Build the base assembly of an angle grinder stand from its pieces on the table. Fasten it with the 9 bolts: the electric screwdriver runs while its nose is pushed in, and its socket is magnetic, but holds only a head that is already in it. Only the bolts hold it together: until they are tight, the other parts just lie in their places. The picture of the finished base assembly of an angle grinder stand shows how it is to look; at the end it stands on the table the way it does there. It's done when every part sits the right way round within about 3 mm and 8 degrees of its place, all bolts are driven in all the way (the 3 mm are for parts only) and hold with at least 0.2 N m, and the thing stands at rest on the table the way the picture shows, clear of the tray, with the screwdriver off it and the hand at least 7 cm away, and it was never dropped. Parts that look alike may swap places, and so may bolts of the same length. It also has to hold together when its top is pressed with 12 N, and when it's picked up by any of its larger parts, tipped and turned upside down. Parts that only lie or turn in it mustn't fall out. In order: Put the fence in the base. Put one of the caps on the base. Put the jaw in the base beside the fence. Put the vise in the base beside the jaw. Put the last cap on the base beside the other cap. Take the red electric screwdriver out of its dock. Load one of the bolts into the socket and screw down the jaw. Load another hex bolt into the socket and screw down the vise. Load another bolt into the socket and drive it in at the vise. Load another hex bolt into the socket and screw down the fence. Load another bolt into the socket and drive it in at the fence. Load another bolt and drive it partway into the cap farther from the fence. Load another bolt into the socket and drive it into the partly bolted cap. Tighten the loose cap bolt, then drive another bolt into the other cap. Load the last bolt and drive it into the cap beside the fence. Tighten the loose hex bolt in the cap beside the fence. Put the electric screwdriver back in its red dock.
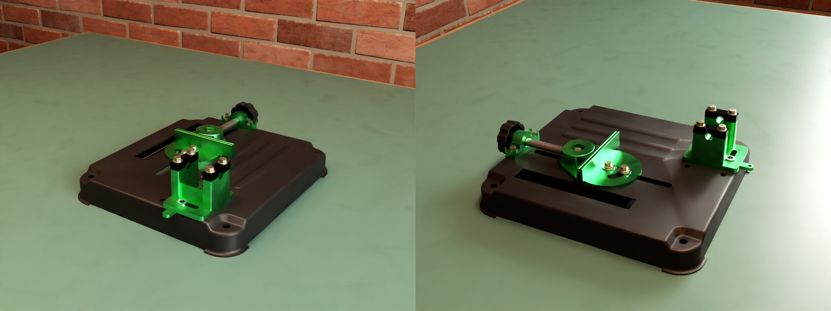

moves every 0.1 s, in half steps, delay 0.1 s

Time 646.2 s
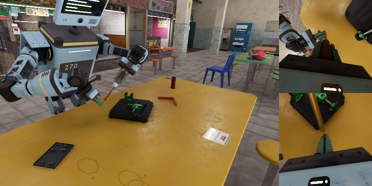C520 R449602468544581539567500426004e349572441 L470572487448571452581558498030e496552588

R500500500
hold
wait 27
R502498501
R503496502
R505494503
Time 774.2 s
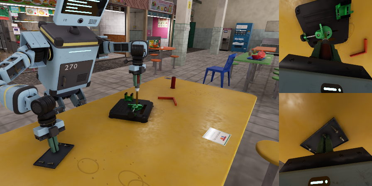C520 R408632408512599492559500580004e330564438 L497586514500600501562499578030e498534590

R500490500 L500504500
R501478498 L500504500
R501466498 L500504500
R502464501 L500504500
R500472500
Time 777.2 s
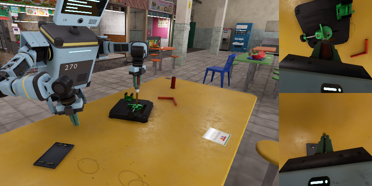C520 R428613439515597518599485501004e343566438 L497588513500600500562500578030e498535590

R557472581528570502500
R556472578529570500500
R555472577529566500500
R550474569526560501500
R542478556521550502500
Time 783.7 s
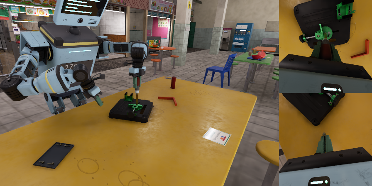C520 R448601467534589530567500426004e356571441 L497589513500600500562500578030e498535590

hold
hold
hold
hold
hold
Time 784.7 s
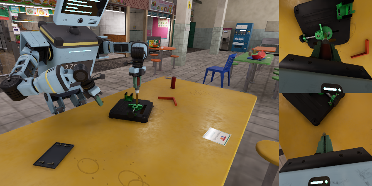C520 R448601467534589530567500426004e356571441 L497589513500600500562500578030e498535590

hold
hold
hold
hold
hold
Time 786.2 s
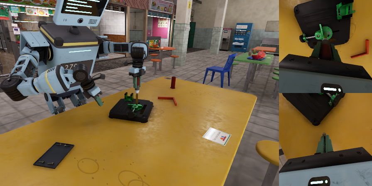C520 R448601467534589530567500426004e356571441 L497589513500600500562500578030e498535590

hold
hold
hold
hold
hold
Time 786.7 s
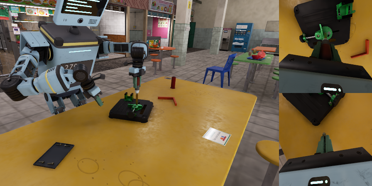C520 R448601467534589530567500426004e356571441 L497589513500600500562500578030e498535590

hold
hold
hold
hold
hold
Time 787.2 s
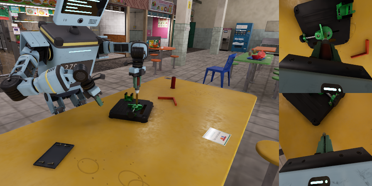C520 R448601467534589530567500426004e356571441 L497589513500600500562500578030e498535590

hold
hold
hold
hold
hold
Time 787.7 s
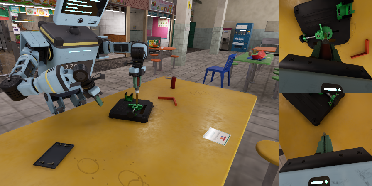C520 R448601467534589530567500426004e356571441 L497589513500600500562500578030e498535590

hold
hold
hold
hold
hold
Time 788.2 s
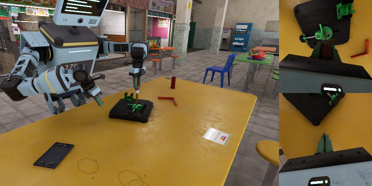C520 R448601467534589530567500426004e356571441 L497589513500600500562500578030e498535590

hold
hold
hold
hold
hold
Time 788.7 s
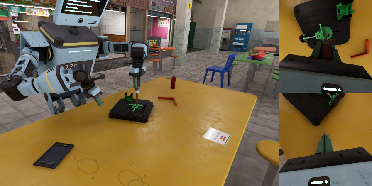C520 R448601467534589530567500426004e356571441 L497589513500600500562500578030e498535590

hold
hold
hold
hold
hold
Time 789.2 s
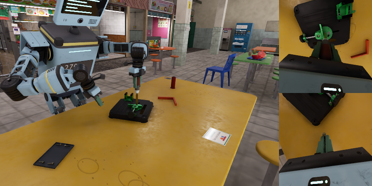C520 R448601467534589530567500426004e356571441 L497589513500600500562500578030e498535590

hold
hold
L499496502
L499490502
L500484500
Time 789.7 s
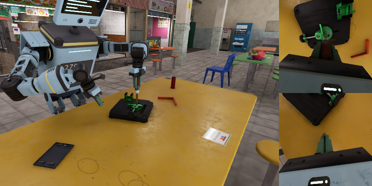C520 R448601467534589530567500426004e355571441 L497589513500600500562500578030e498535591

L498472499
L497466498499502502500
L493462493495506504500
L484460487489512509500
L474462478483522515500
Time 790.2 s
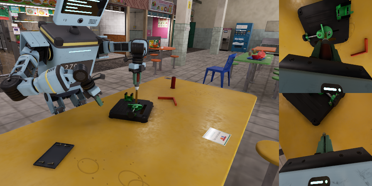C520 R448601467534589530567500426004e356571441 L497582513498600498564502577030e498532591

L464468467475532519500
L457474460468538522500
L452476456463540523500e503524507
L450478452460540524500
L448478451457540522500
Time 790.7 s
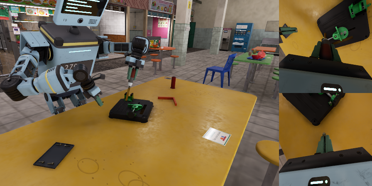C520 R448601467534589530567500426004e355570441 L485573502474593474581536546030e499538592

L449482454456536519500
L454484457458532516500
L461492465465524513500e496534495
L468500472475516509500
L476506479484510506500
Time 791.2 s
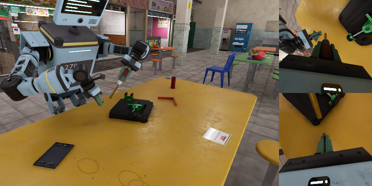C520 R448601467534589530567500426004e356571441 L473570490450574454582557504030e497548590

L484508485
L491510492497502501500
L495506497
L498502499
L498500499
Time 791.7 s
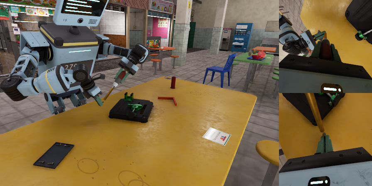C520 R448601467534589530567500426004e356571441 L470572487447570452581559497030e497551589

hold
L500500500
hold
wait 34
R500498500
R501496503
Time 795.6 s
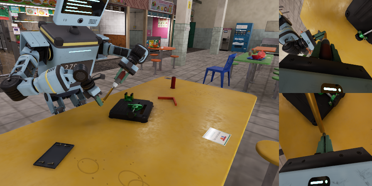C520 R448601467534589530567500426004e356571441 L469572487447571452581559497030e497551589

R502494504
R504494505
R504494505
R504494505 L500498500503496502500
L500498500516478515500
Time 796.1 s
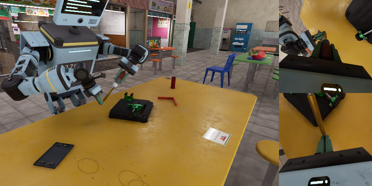C520 R449600468534589530567500426004e357570442 L470572487448571453581559499030e497550588

R503496502 L500500500528460526500
L500500500535454530500
R502498501 L500498500537454532500e502484501
L498500499535454530500
R500500500 L497500501535454530500
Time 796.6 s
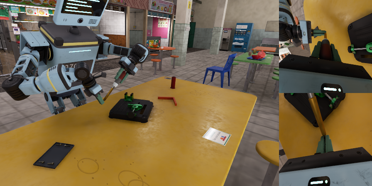C520 R450599469534589530567500426004e357570442 L469572487448571453552571548030e497548589

L499500502537452532500
R501500503 L502496501537452532500
L502498501537454532500
R500500500 L500498500535454530500e502482501
R498498499 L500498500535452530500
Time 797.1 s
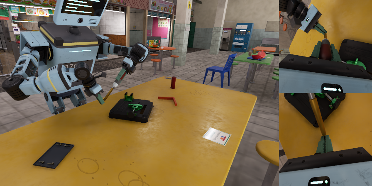C520 R450599469534589530567500426004e357570442 L469572487447571453501556583030e497545589

R500498500 L500498500532458528500
L500500500518476517500
R502498501 L500498500507492504500
hold
hold
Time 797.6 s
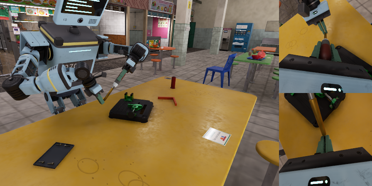C520 R450599469534589530567500426004e358570442 L469572487447571453477541588030e498543589

hold
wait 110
R500500500500500500515
R500500500500500500503
R500502500500500500506
R498502499
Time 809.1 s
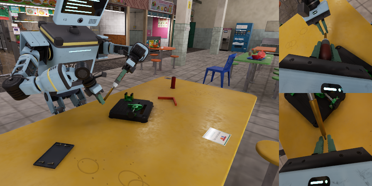C520 R450599469534589530567500426005e358570442 L469572487447571453477541588030e498543589

R498500499500500500509
R497496498
R493492496500502500500
R491486489
R485488476498506503500 L503498502
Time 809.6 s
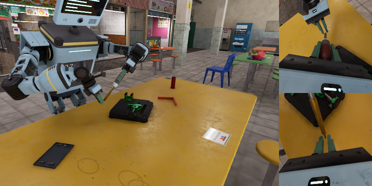C520 R449598468534589530566500425014e356569441 L469572487447571453477541588030e498543589

R478494457496512507500 L506496506501502496500
R470504440493518507503 L513490516501508488500
R464516424491524511500 L523482527503516481500
R460526416491528513495 L536480540505522470500
R460528411490530515500 L549482549508528459500e503448509
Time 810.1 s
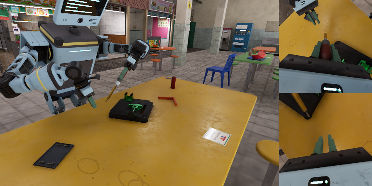C520 R440600450531594518551500414012e348566439 L475569493454580461494541591030e498538591

R459530410488530514500 L553488557513534456500
R459530410488530514500 L556494561515538455500
R458530412488530514500 L556506561517542456500
R458530412488530514500 L557520562519542460500
R456532411488530514503 L552530559520540463500
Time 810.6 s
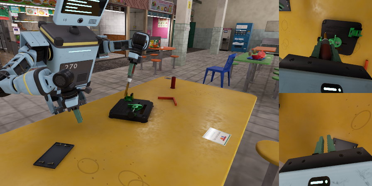C520 R429608425520598500525495403012e342564438 L490570509482597486541521589030e498528594

R456530411488530514500 L546538550518534469500e502490511
R455528412488530514496 L535540538515526477500
R457528414488532514500 L524538525512518486500
R460528416488530514500 L513528513506510492500
R462532424489526512500 L506520506
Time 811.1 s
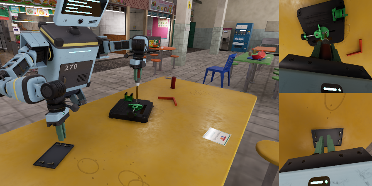C520 R418616403507599488499488401011e342564437 L498579518499600500561500579030e499528595

R468532436491520511500 L500512500
R476530453493514507500 L498506499
R487524472495510504500 L500502500
R494518487 L500500500
R498512496 L500500500
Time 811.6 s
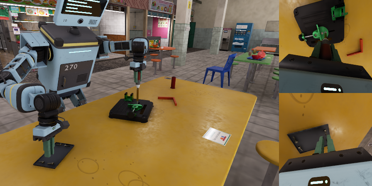C520 R411624390497598481485481403011e346565438 L498582519500600500562500579030e499529596

R498508499 L500500500
R500504500
R500504500
hold
hold
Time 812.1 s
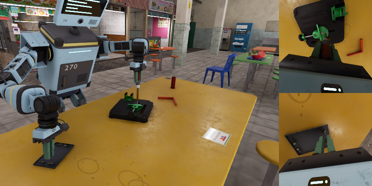C520 R411625389497598481485481403011e346566438 L498582519500600500562500579030e499530596

R502500501
hold
hold
hold
hold
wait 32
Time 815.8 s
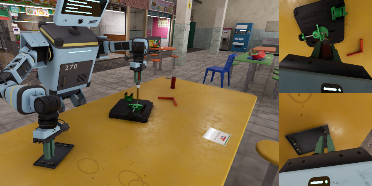C520 R411625389497598481485481403011e346566438 L498582519500600500562500579030e499530596

hold
hold
hold
hold
hold
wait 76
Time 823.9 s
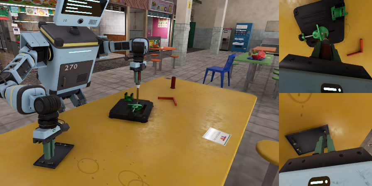C520 R411625389497598481485481403011e346566438 L498582519500600500562500579030e499530596

hold
hold
hold
hold
hold
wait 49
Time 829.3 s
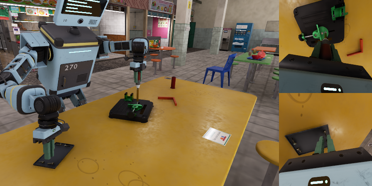C520 R411625389497598481485481403011e346566438 L498582519500600500562500579030e499530596

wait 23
R500502500 L500500500
R499506497 L500502500
R499512497 L500504500
R499516497500498500500 L500504500
R501520496 L500504500
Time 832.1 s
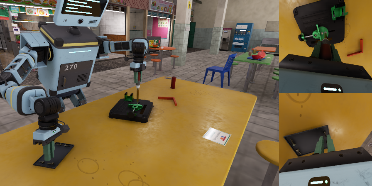C520 R411628389497598481486481403011e347566438 L499583519500600500562500579030e499530596

R501518496 L500504500
R499514497 L500504500
R499512497 L500502500
R499510497 L500502500
R499506497 L500502500
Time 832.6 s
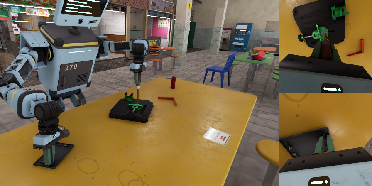C520 R411631388497598481486481403011e348568439 L499584519500600500562500579030e499531596

R501504498 L498504499
hold
R500500500
L501500498
hold
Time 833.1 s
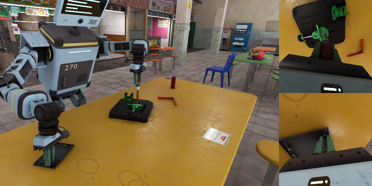C520 R411632388497598481486481403011e348568439 L499585518500600500562500579030e499531595

L500498500
hold
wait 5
R500500500500500500496
L500500500
R500500500500500500495 L500502500
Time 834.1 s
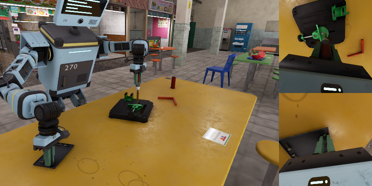C520 R411632388497598481486481403005e348568439 L499585518500600500562500579030e499531596

L500506500
L500508500
L500508500
L500506500
R500496500 L502504501
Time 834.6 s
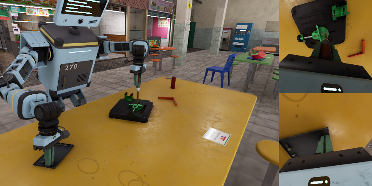C520 R411632388497598481486481403004e348568439 L499587519500600500562500579030e499532596

R498490499 L502502501
R498476499 L500502500
R500464500
R500464500
R498472499 L500502500
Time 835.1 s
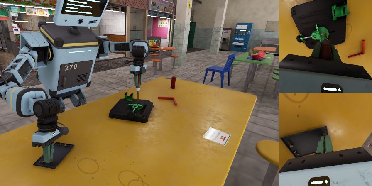C520 R411626388497598481486481403004e347565438 L499588519500600500562500579030e499533596

R500484500
hold
hold
R500500500
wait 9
R502500501
R506496509501496498500 L500504500
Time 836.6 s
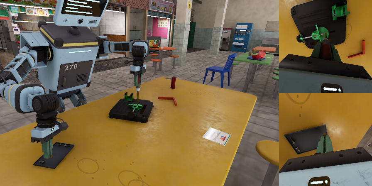C520 R411623388497598481486481403004e347565438 L499588519500600500562500579030e499533596

R512494522503492495500 L500506500
R519492539506488492500 L500510500
R529488558508482488500 L500512500
R538482573510476485500 L500512500
R544480582514472483500 L500512500
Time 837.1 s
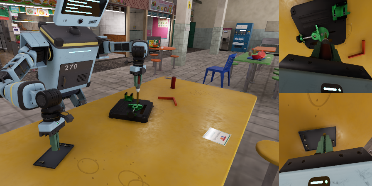C520 R416621398507599486497486401004e343565438 L499589519500600500562500579030e500533596

R547478589515470481500
R545478592513468480500e486500503
R545474592513468480500 L501510498
R545472595513470480500
R546476598515470481500 L502512501
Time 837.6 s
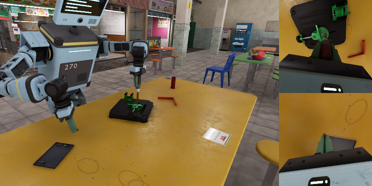C520 R428614423526596502524496403004e339566438 L499589518500600500562500579030e499533595

R545476595513468480500 L502510501
R545476595513468480500
R542474595513470480500 L500510500
R543474591513470480500 L500512500
R542478585512472482500
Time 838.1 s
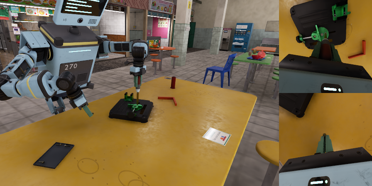C520 R440607450540589524551500414004e342569440 L499589519500600500562500579030e499533596

R535482574510476485500
R525484560508480488500
R517488540506488492500 L500510500
R511492524505492496500
R505496511 L500510500
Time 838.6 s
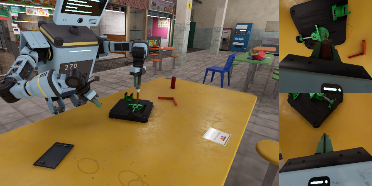C520 R447602467544581539566500425004e348573442 L499590519500600500562500579030e499533596

R503498502 L500512500
R504498501
R504498501
R503498499
R502498501
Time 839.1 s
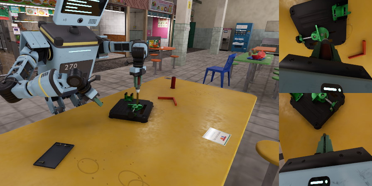C520 R448601468544581539567500425004e349573442 L498590519500600500562500579030e499533596

R503498502
hold
hold
hold
hold
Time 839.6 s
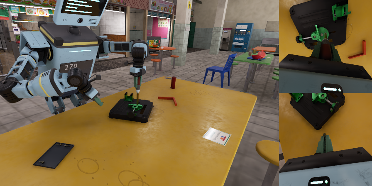C520 R448601468544581539567500425004e349573442 L498590519500600500562500579030e499533596

hold
hold
L500508500500502500500
L500504500
L500500500
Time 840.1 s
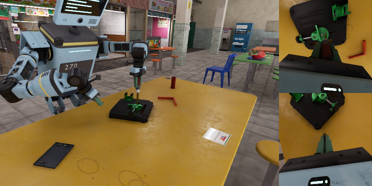C520 R448601468544581539567500425004e349573442 L499590519500600500562500579030e499533596

L501498498
L501498498
L500498500
R500498500
hold
